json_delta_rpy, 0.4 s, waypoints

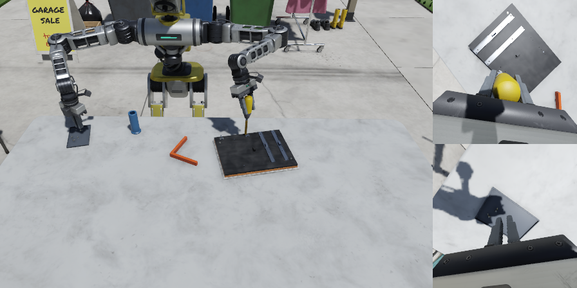R 400 -406 54, -1 0 -100, 48 88 -1, 10. L 435 362 173, 26 26 -93, 70 -71 0, 37. Base. Camera 1570 227 978, -75 0 -66, -1 100 0

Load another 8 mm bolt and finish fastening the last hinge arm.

{"right": {"position": {"x": -3.6, "y": 1.6, "z": 2.1}, "rotation": {"roll": -0.1, "pitch": -0.1, "yaw": -37.9}}, "left": {"position": {"x": 0.3, "y": -0.7, "z": -2.4}, "grip": 0.25}}
